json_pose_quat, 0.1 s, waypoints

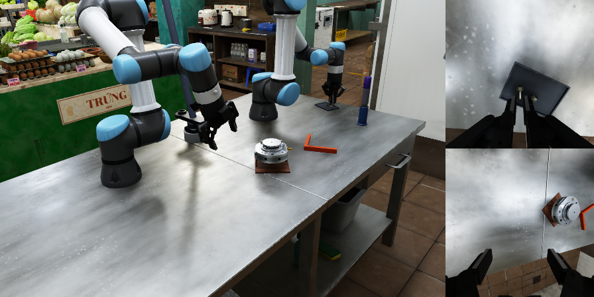R 463 -264 231, -1 34 -94, 1 94 34, 85. L 264 758 48, 0 0 -100, -100 -8 0, 11. Camera 1184 -959 673, -65 62 -43, 70 71 -4
{"right": {"position": [0.463, -0.264, 0.231], "rotation": [0.005, -0.003, -0.985, -0.173], "gripper": 0.085}, "left": {"position": [0.264, 0.758, 0.048], "rotation": [0.000, -0.734, 0.679, 0.000], "gripper": 0.011}}

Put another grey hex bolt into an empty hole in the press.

{"right": {"rotation": [0.003, -0.007, -0.985, -0.171]}, "left": {"position": [0.264, 0.758, 0.046]}}
